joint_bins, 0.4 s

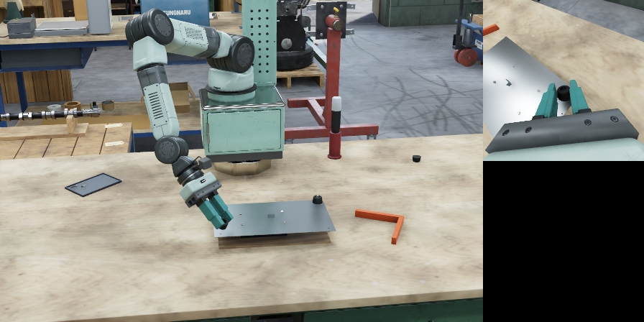R joints 45 65 28 102 70 22 31, 538 -105 76, 49 53 -69, 73 -68 0, 27. Camera 2013 -197 838, -92 9 -38, 10 99 -2

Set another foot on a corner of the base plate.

166 182 149 105 124 184 83 62
